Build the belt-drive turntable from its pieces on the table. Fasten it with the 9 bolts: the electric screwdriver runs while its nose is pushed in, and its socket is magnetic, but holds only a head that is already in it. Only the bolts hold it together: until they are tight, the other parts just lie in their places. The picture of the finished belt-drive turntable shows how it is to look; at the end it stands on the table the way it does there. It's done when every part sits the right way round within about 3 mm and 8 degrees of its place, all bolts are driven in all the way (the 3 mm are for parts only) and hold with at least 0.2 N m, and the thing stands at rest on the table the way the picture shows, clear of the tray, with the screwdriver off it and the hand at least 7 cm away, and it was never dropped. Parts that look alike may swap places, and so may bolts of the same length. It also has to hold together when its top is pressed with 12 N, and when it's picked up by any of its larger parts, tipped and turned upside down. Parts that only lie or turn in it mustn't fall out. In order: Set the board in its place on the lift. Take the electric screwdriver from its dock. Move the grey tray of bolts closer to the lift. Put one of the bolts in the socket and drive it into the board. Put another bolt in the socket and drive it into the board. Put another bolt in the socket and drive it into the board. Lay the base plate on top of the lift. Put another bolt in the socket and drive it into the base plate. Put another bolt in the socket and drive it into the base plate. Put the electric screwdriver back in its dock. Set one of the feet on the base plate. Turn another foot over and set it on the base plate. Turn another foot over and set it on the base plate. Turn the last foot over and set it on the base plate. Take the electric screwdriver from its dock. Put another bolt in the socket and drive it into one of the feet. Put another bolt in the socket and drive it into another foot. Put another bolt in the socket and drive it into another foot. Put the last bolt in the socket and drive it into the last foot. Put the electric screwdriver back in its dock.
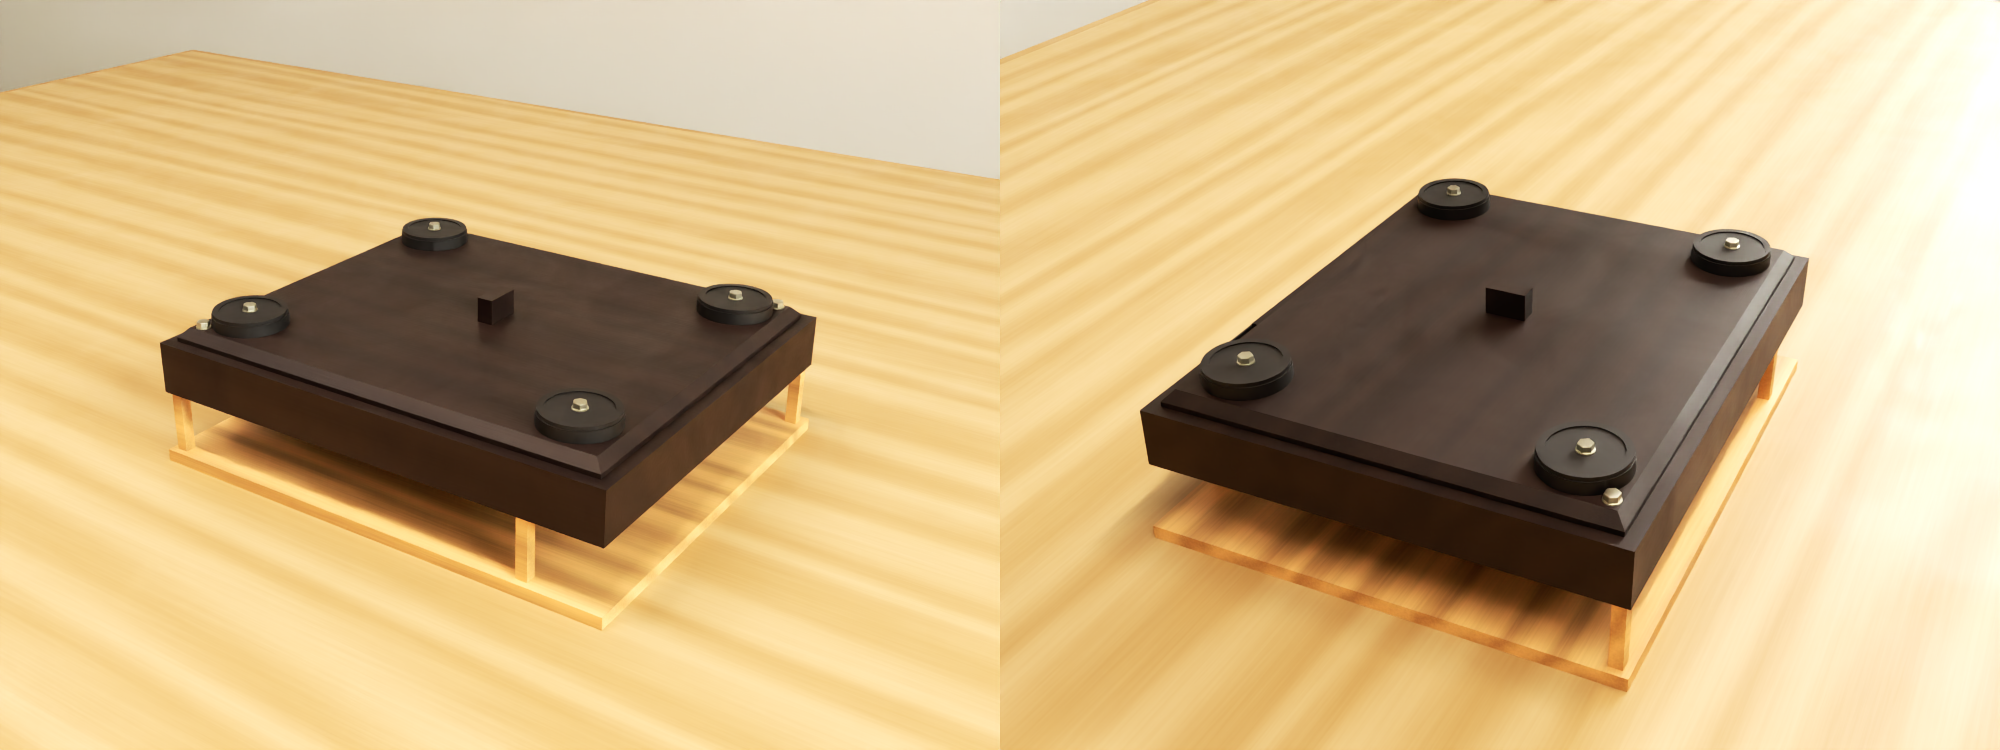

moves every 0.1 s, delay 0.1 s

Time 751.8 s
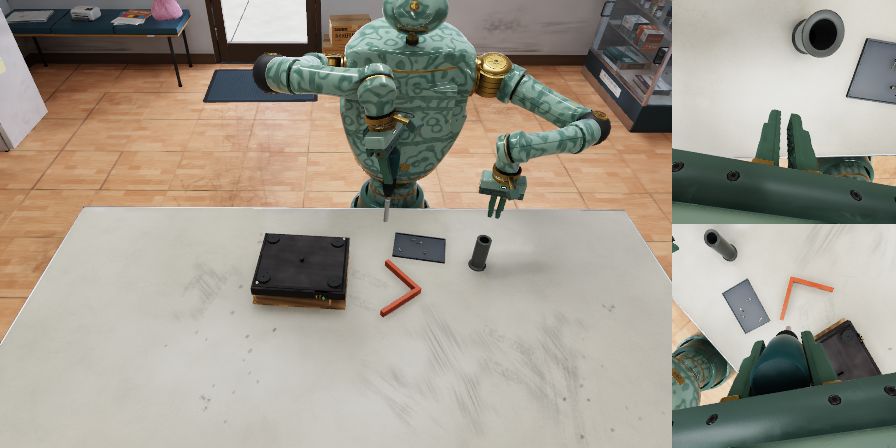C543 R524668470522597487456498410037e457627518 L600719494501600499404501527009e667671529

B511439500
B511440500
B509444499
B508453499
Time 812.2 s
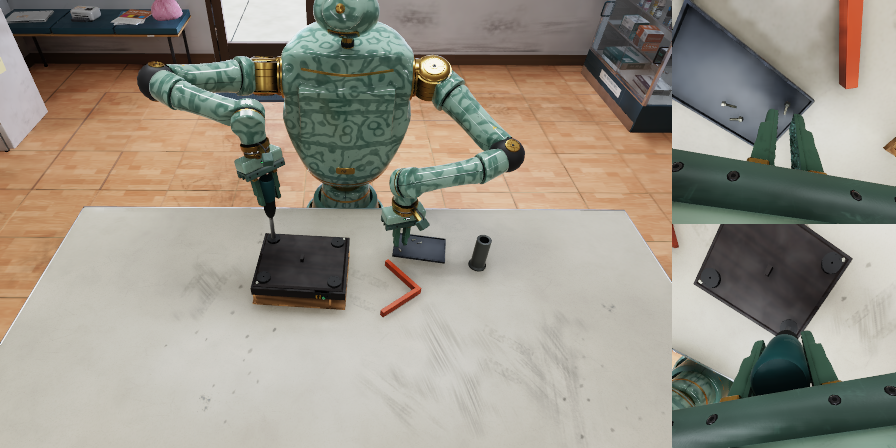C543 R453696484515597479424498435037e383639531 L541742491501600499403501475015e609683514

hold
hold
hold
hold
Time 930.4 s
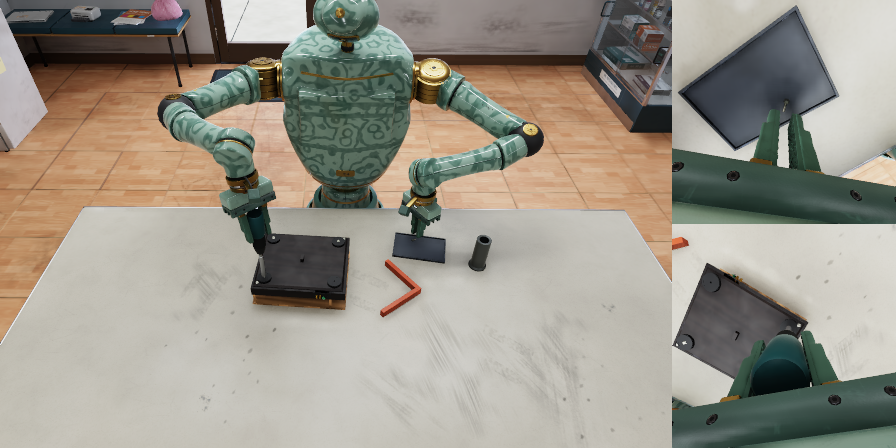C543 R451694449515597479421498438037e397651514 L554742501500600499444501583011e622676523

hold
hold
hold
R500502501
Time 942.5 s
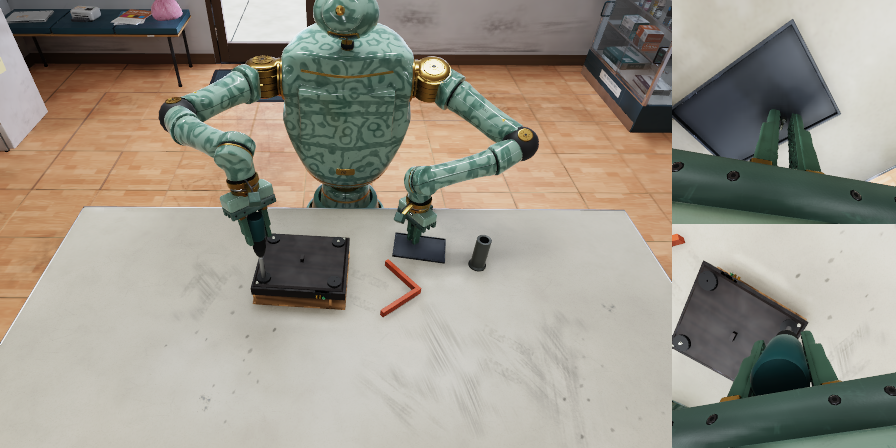C543 R450696449514597479421498438037e397654514 L552747499500600498444501583011e619679521

hold
hold
hold
hold
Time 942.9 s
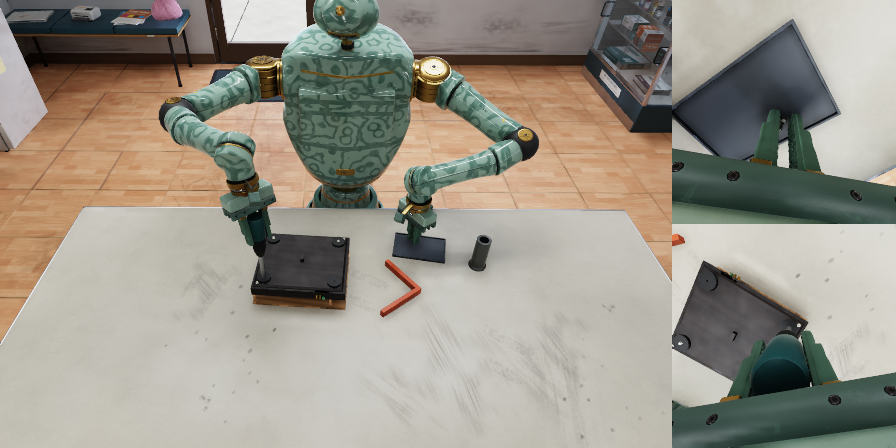C543 R450696449514597479421498438037e397654514 L552747499500600499444501583011e619679521

hold
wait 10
L500500500500500500497
hold
L500500500500500500497
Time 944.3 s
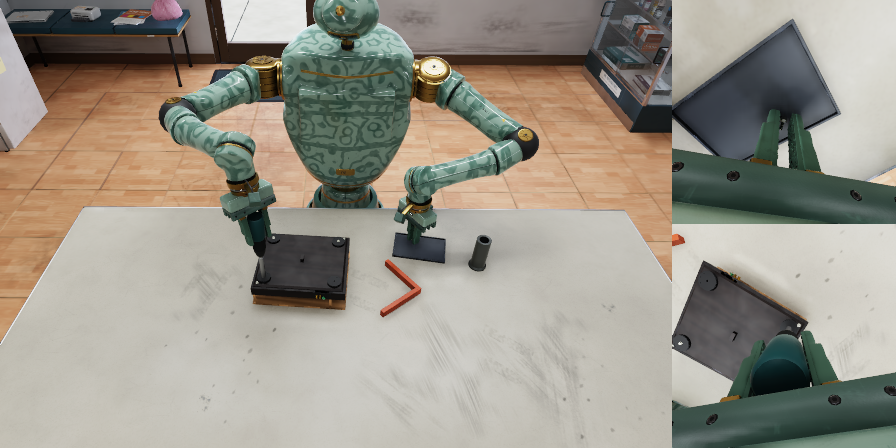C543 R450696449514597479421498438037e397654514 L552747499500600498444501583007e619679521

hold
hold
L500500500500500500505
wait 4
L500499499
L500496499
L500494498
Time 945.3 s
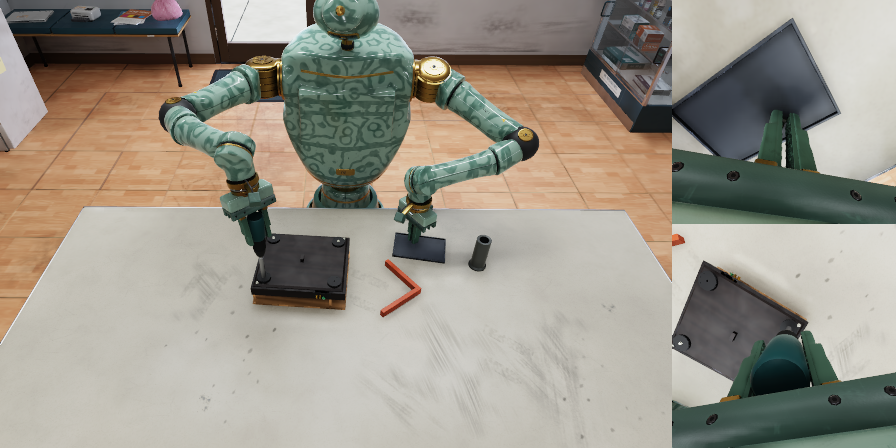C543 R450696449514597479421498438037e397654514 L552747499500600498444501583006e619679521

L499496494
L499500491
L499504493
L500505497
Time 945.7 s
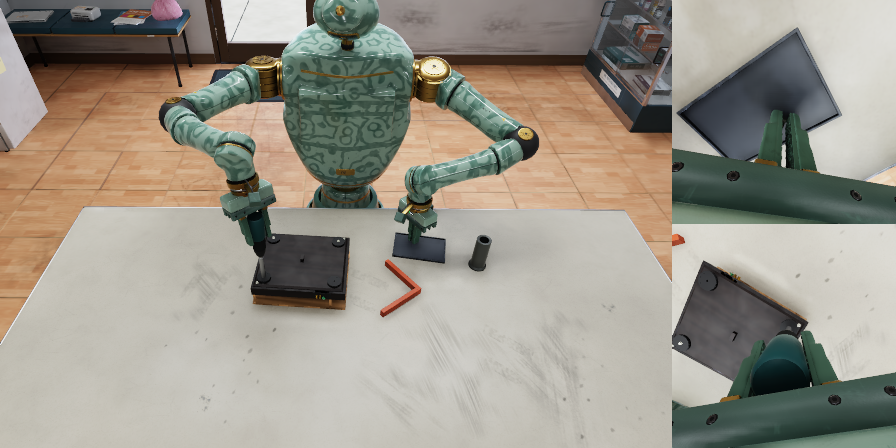C543 R450696449514597479421498438037e397654514 L551746497500600499444501583006e618678520

L500503500
L500501501500500500515
L500500500500500500506
hold
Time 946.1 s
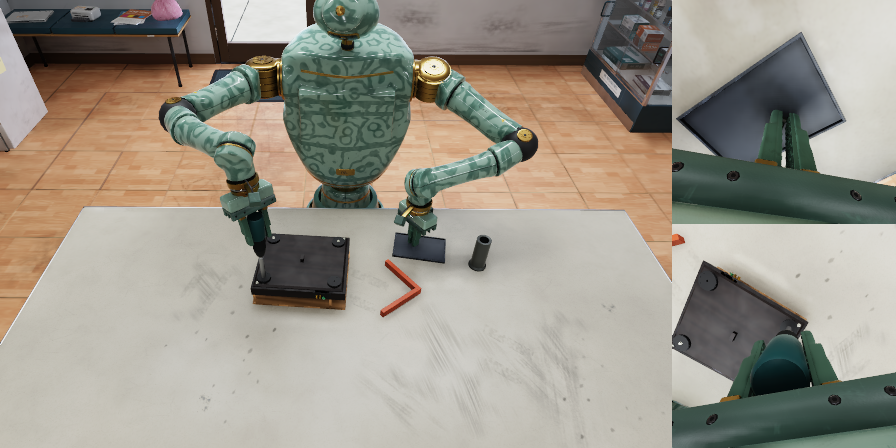C543 R450696449514597479421498438037e397654514 L551747496500600498444501583018e618679520

L500500500500500500496
hold
L500500500500500500495
L500499500
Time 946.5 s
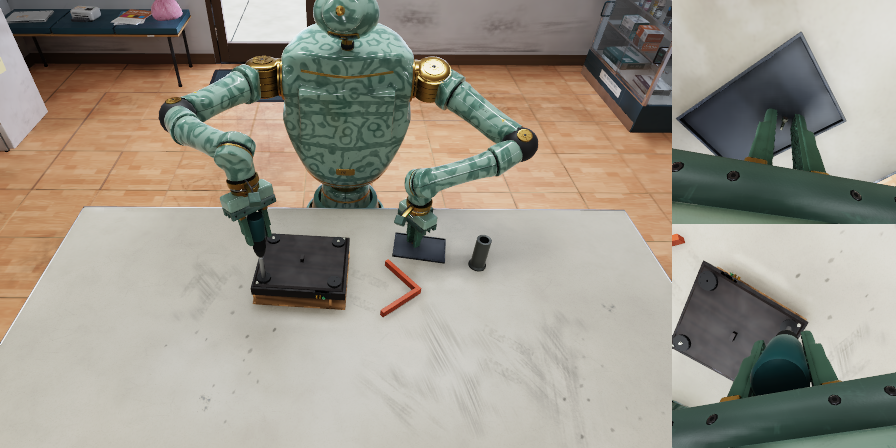C543 R450696449514597479421498438037e397654514 L551747496500600498444501583017e618679520

L500496500
L501493500
L505491503
L508492506500500500497
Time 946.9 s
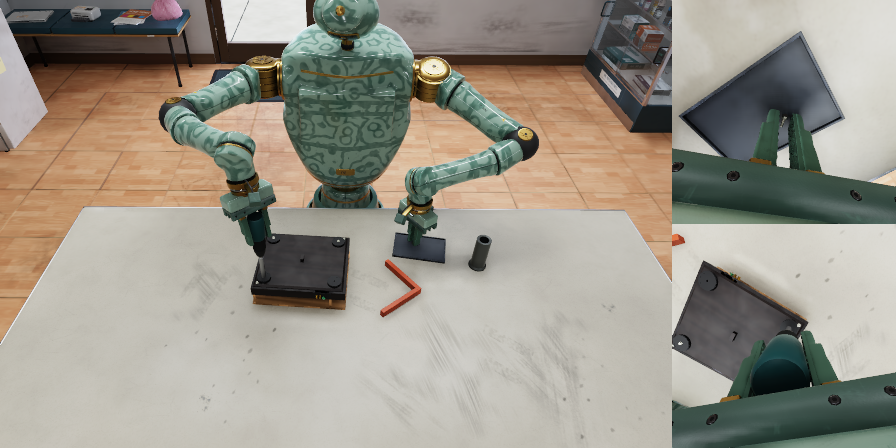C543 R450696449514597479421498438037e397654514 L552745496500600498444501583012e619678520

L508495506500500500505
L506498504
L503499502
hold
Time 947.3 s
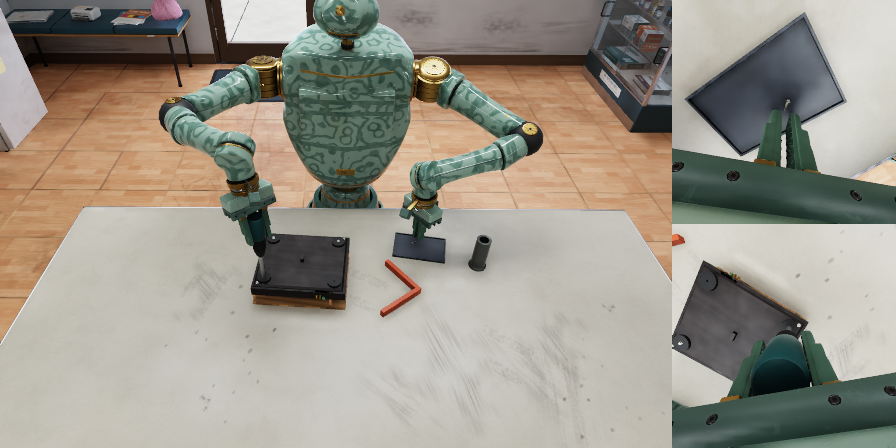C543 R450696449514597479421498438037e397654514 L555743498500600498444501583007e622676523

hold
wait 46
L499501499500501500500
L499502499500502500500
L499503499501502500500
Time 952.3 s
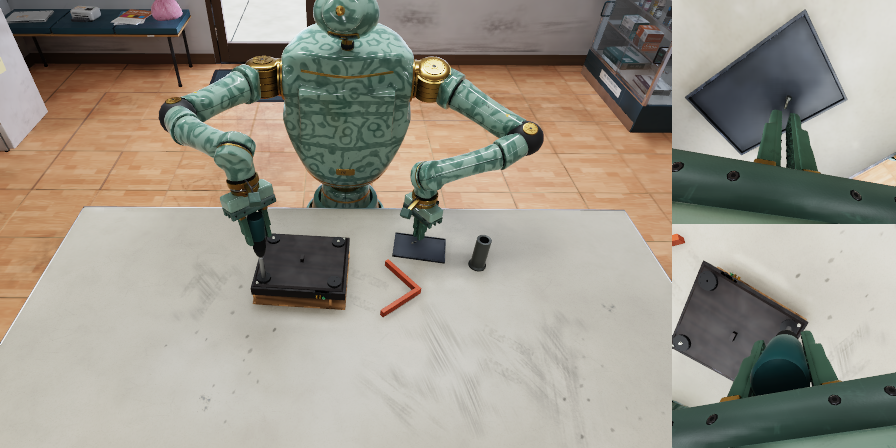C543 R450696449514597479421498438037e397654514 L555743498500600498445501583007e622676523

L498504499501502500500
L497504499500503500500
L497504498
L499504499
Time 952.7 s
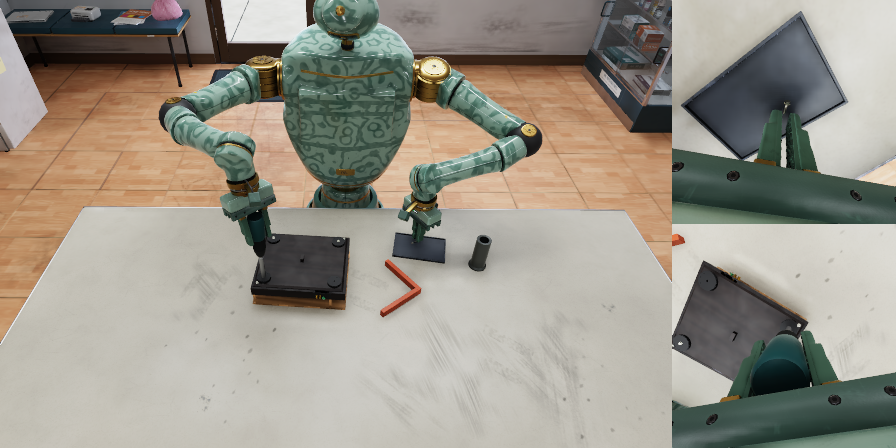C543 R450696449514597479421498438037e397654514 L554745498500600499448501585007e621677523

L500505499
L500505500
L500504500500501500500
L500503500
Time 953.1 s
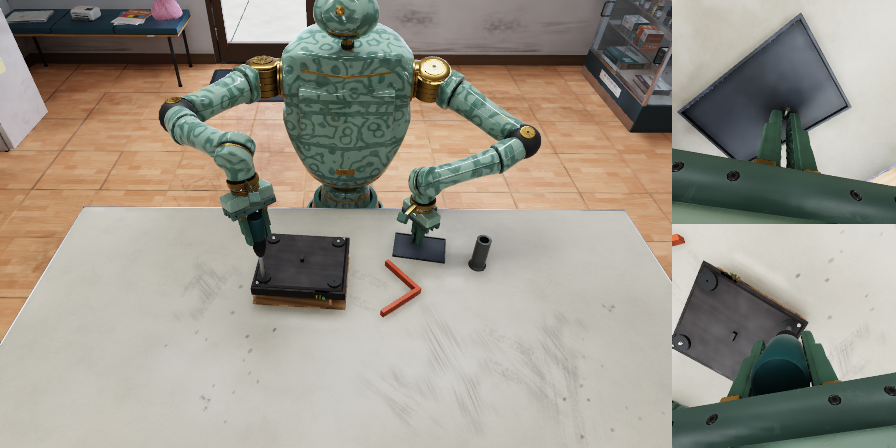C543 R450696449514597479421498438037e397654514 L554747498500600499448501586007e620678522

L500500500500500500500
hold
hold
hold
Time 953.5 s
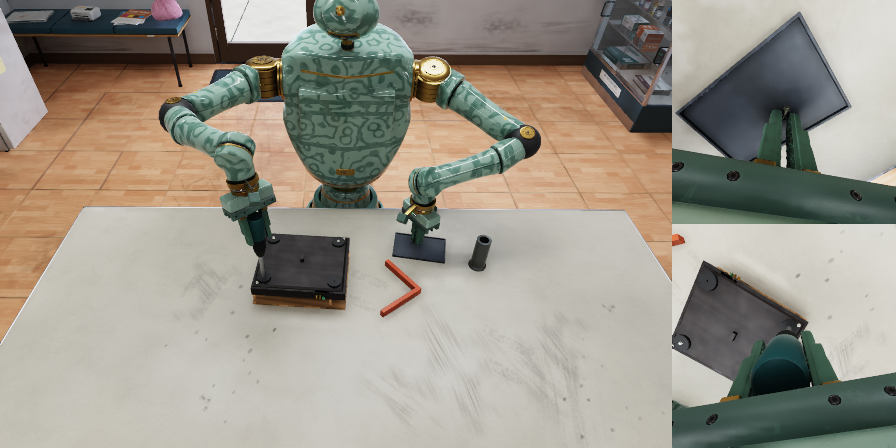C543 R450696449514597479421498438037e397654514 L554747498500600499449501586007e620678522

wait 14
L500500499500500500493
hold
hold
hold
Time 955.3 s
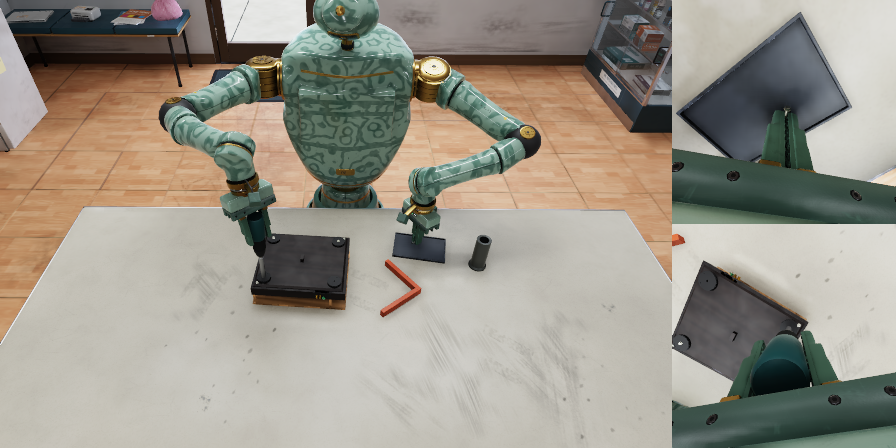C543 R450696449514597479421498438037e397654514 L554747498500600499449501586002e620678522

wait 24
L500499500
L499494500
L498486500
L495477497500501501500
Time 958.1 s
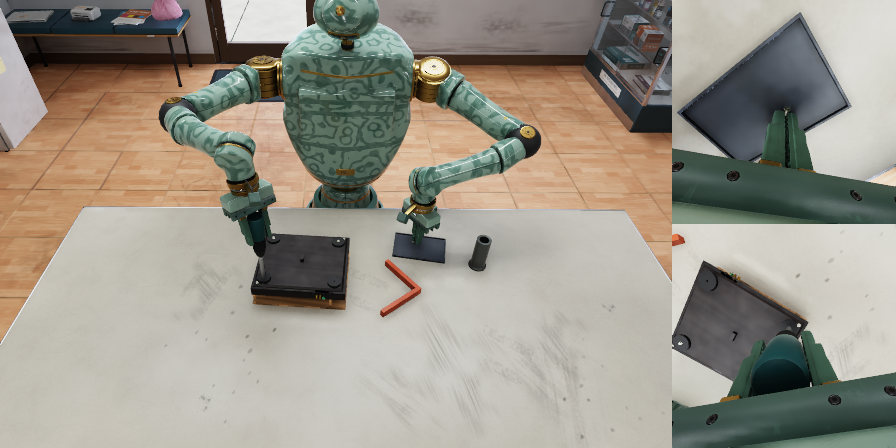C543 R450696449514597479421498438037e397654514 L554746498500600499449501586002e620677522

L487472493501503503500
L472477487501507506500
L458484481501510509500
L452488479501511511500
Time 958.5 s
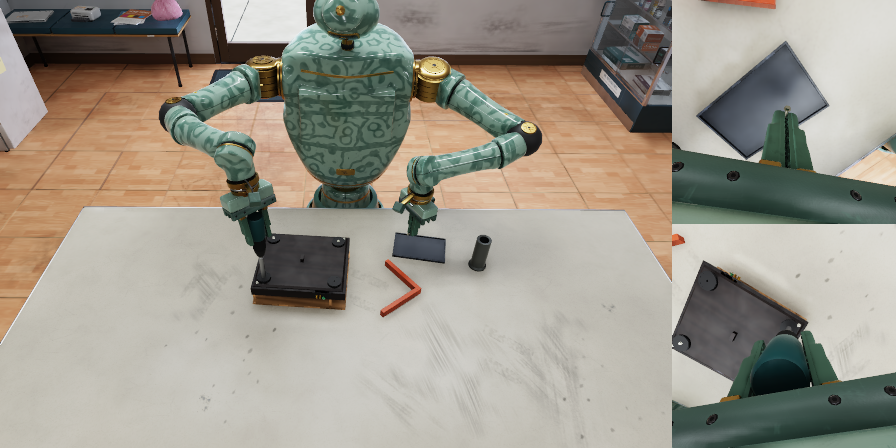C543 R450696449514597479421498438037e397654514 L547736495495600499454498589002e618674518

L450489479501512512500
L450490478500512512500
L450491477499511512500
L450491477498511512500
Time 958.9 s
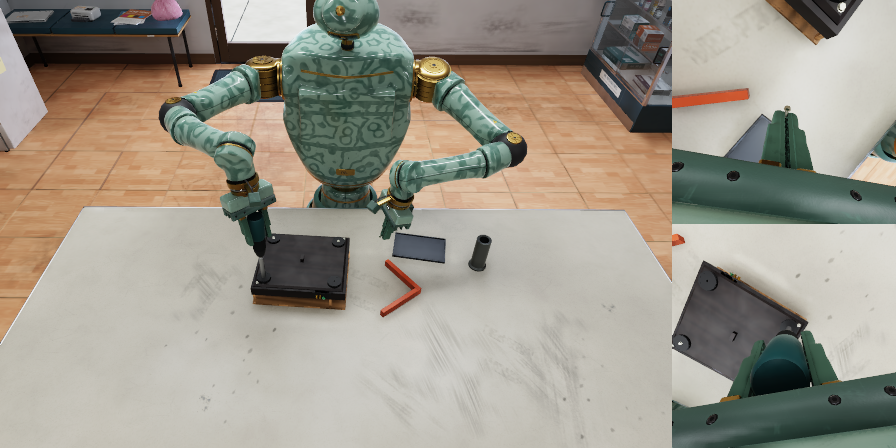C543 R450696449514597479421498438037e397654514 L526731486479598504471490595002e605676509

L450490477498511512500
L451491478498511512500
L450492479497510513500
L450492479497510513500
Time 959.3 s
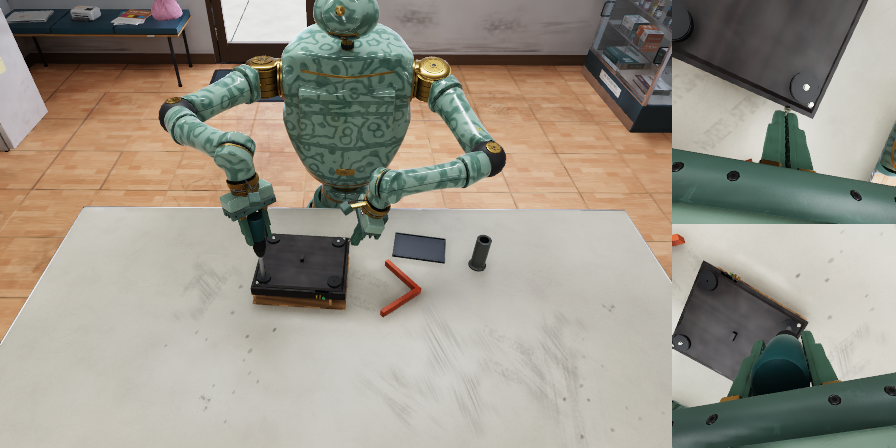C543 R450696449514597479421498438037e397654514 L504727476463593507489488599002e590678502

L451490477496510513500
L452490476495510513500
L454491477495509512500
L457493480496508511500
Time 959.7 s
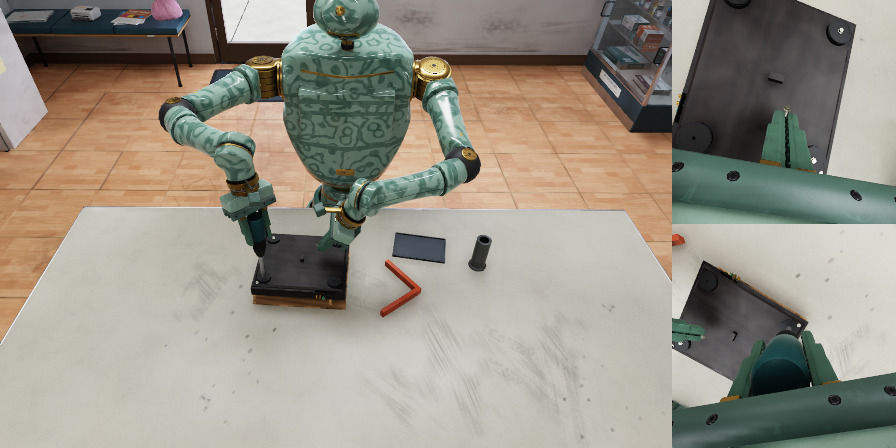C543 R450696449514597479421498438037e397654514 L483723467448585510507493599002e573680498

L462496482496506510500
L475504487496504507500
L487510493497502504500
L495512496499501502500
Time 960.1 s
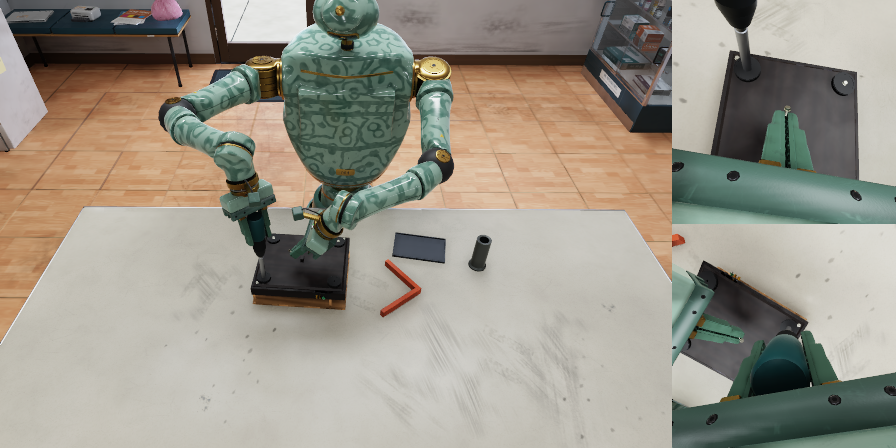C543 R450696449514597479421498438037e397654514 L467721460438577512518499598002e558680498

L498513498
L499513499
L500512499
L500511500
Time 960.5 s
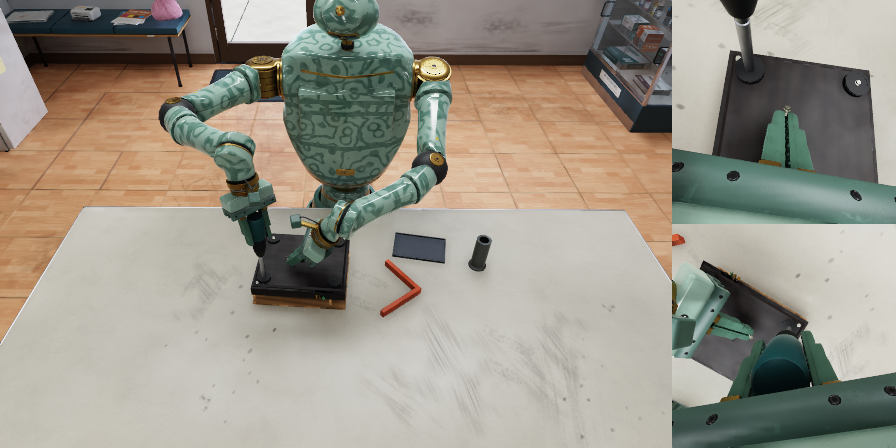C543 R450696449514597479421498438037e397654514 L466727459437576512519500598002e555683499

L500509500
L500505500
hold
L501503500500500500500
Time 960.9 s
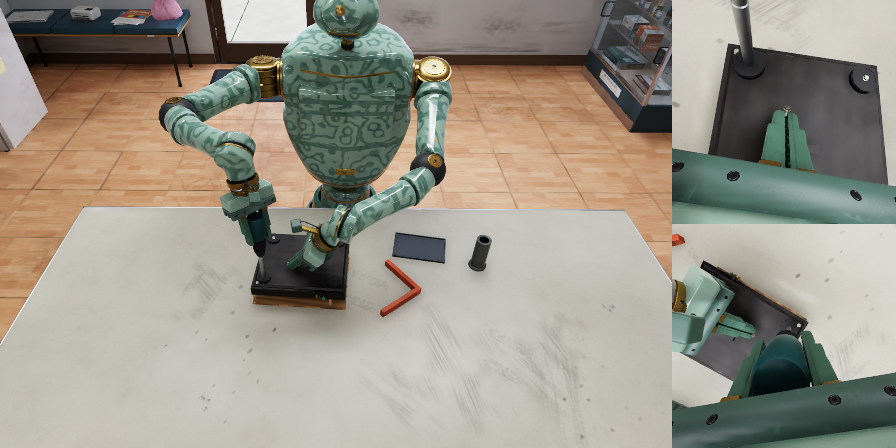C543 R450696449514597478421498438037e397654514 L466729459436576512519501598002e554684500

hold
R501506500
hold
R500505500
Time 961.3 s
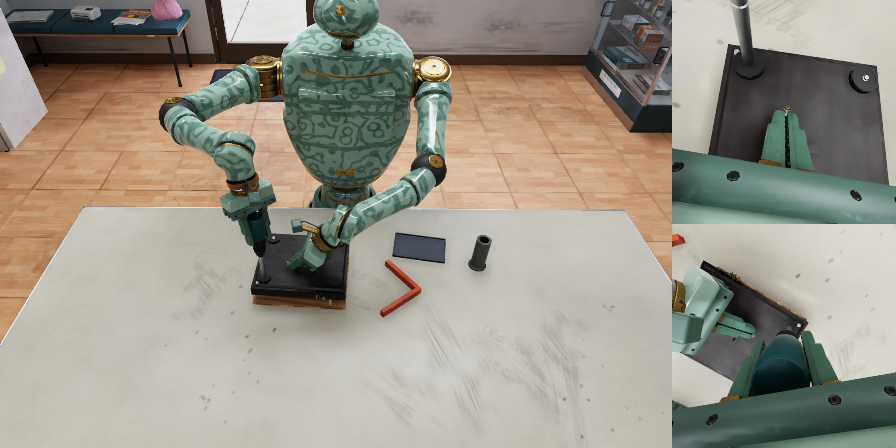C543 R450696449514597479421498438037e397654514 L466729459436576512519501598002e555685500

hold
hold
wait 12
R501503499
R501500499
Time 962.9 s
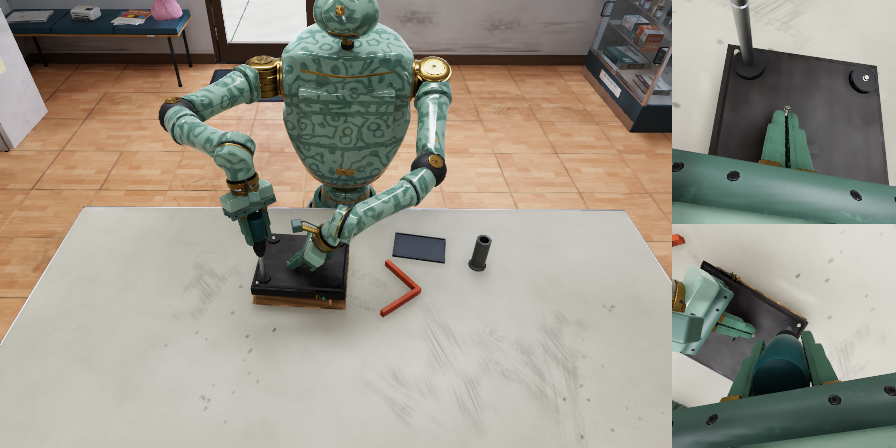C543 R450696449514597479421498438037e397654514 L466729459436576512519501598002e555685500

R501499500
R500500500500499499500
R500500500500498499500
R501499500500497499500
